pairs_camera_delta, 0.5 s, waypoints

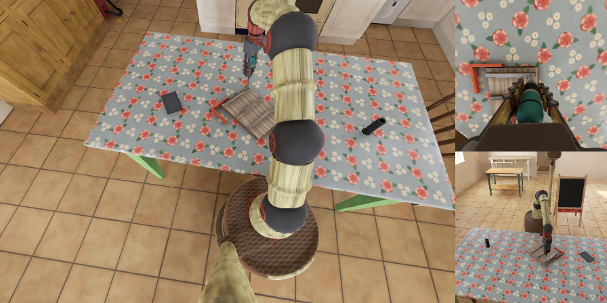R 120 -435 947, 0 40 92, 72 -63 28, 34. Base. Camera 1623, 0 -40 -92

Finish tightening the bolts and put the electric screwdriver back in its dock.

position x=+0 y=+4 z=+7 rotation rx=-0.4 ry=+0.0 rz=-0.4 grip=-33 | base forward=+0 left=+0 turn_left=+0.0
